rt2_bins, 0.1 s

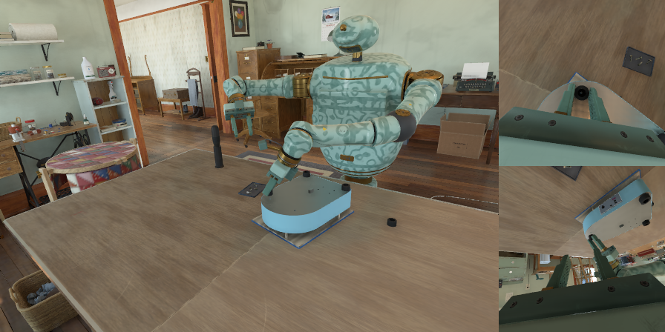R 521 -251 261, 46 54 -71, -76 65 0, 44. L 630 -67 123, 11 -50 -86, -97 -24 2, 26. Base. Camera 1293 436 535, -70 -61 -37, -63 77 -8

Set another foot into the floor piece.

0 128 128 128 128 128 128 153 128 128 126 128 128 128 255 128 128 128
